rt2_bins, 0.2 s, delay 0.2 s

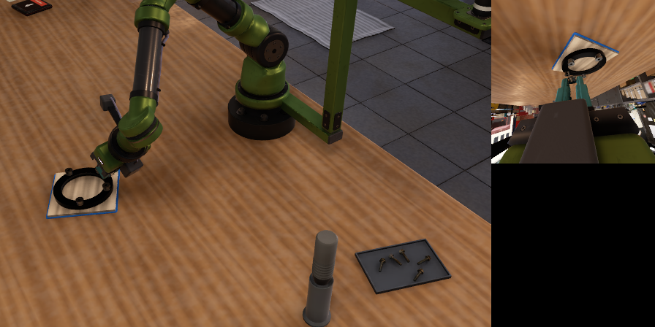R 428 67 91, 13 -62 -77, 98 20 0, 15. Camera 685 932 802, -44 -64 -63, -83 56 0

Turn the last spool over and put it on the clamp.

0 151 112 119 98 121 128 229
